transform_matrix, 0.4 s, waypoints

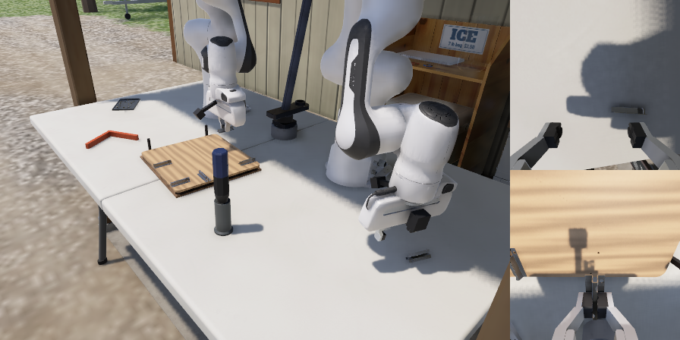R 264 -14 99, -1 0 -100, -10 -100 0, 5. L 288 657 76, -1 -10 -100, -95 32 -2, 72. Camera 946 966 587, -56 -67 -48, -77 64 0
right matrix: 0.995 -0.097 -0.005 0.264 -0.097 -0.995 -0.001 -0.014 -0.005 0.001 -1.000 0.099; gripper: 0.005
left matrix: -0.320 -0.947 -0.006 0.288 -0.943 0.319 -0.096 0.657 0.093 -0.025 -0.995 0.076; gripper: 0.072

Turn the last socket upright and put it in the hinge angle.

right matrix: 0.995 -0.097 -0.006 0.264 -0.097 -0.995 -0.001 -0.014 -0.005 0.002 -1.000 0.099; gripper: 0.000
left matrix: -0.379 -0.925 -0.003 0.237 -0.925 0.379 0.000 0.700 0.001 0.003 -1.000 0.055
